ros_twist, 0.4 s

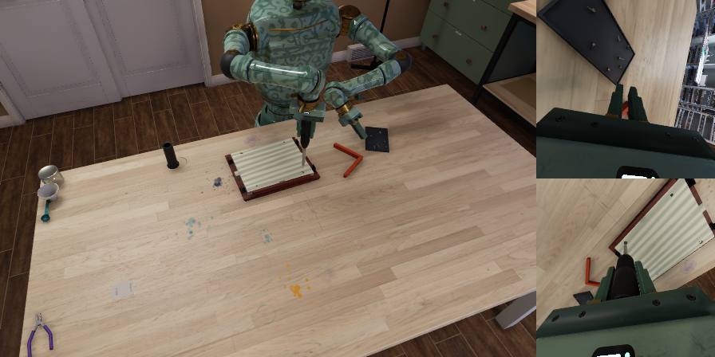R 624 -161 224, 0 0 -100, -51 -86 0, 33. L 542 137 59, 64 40 -66, 74 -7 67, 11. Base. Camera 1466 -570 1030, -64 20 -74, 32 95 -1

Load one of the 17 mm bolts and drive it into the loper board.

right_twist: {linear: {x: -0.001, y: -0.001, z: -0.018}, angular: {x: 0.00, y: 0.00, z: 0.00}}
right_gripper: {position: 0.000}
left_twist: {linear: {x: 0.001, y: 0.069, z: -0.003}, angular: {x: -0.82, y: 0.01, z: 0.94}}
left_gripper: {position: 0.011}
cmd_vel: {linear: {x: 0.000, y: 0.000}, angular: {z: 0.000}}
